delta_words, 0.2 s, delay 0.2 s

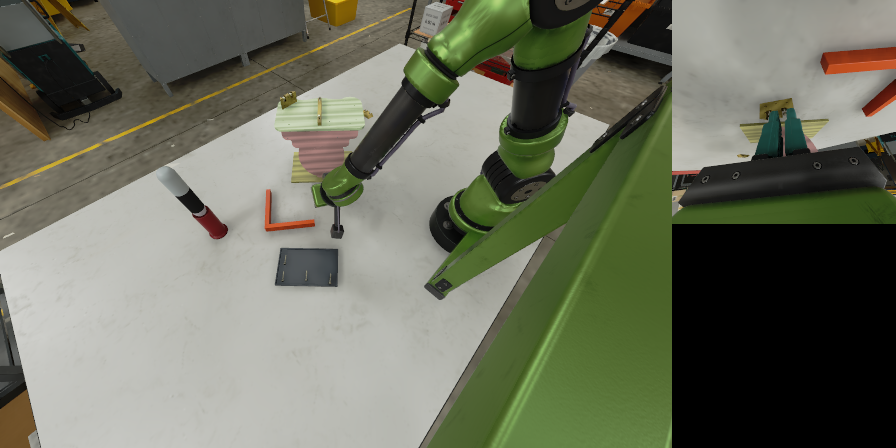R -20 485 376, -15 83 53, -97 0 -26, 10. Camera 1291, 0 86 51, 100 0 0

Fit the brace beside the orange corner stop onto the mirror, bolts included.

R right 2 up 11 near 1 tipnear 7 cw 18 tipleft 4 open 12
